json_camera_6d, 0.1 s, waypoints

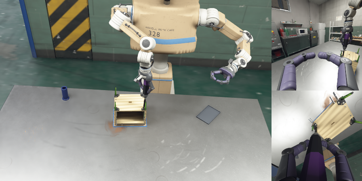R 55 -7 1715, 3 69 72, -72 -49 49, 27, tips 0 -26 146, 0 17 145. L 440 -54 1672, -74 44 -52, -68 -51 53, 5, tips 0 11 130, 0 -11 131. Base. Camera 1416, 3 -75 -66
{"right": {"position": [0.055, -0.007, 1.715], "rotation": [-0.690, 0.534, -0.488, -0.723, -0.485, 0.491], "gripper": 0.027, "thumb": [0.000, -0.026, 0.146], "index": [0.000, 0.017, 0.145]}, "left": {"position": [0.440, -0.054, 1.672], "rotation": [0.031, -0.743, -0.669, -0.676, -0.508, 0.534], "gripper": 0.005, "thumb": [0.000, 0.011, 0.130], "index": [0.000, -0.011, 0.131]}, "base": [0.000, 0.000, 0.000]}

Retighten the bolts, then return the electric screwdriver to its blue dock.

{"right": {"position": [0.055, -0.013, 1.710], "rotation": [-0.690, 0.534, -0.489, -0.723, -0.485, 0.491], "gripper": 0.011, "thumb": [0.000, 0.001, 0.135], "index": [0.000, -0.020, 0.123]}, "left": {"position": [0.440, -0.054, 1.673], "rotation": [0.031, -0.744, -0.668, -0.676, -0.508, 0.534], "gripper": 0.005, "thumb": [0.000, 0.011, 0.130], "index": [0.000, -0.011, 0.131]}, "base": [0.000, 0.001, 0.000]}
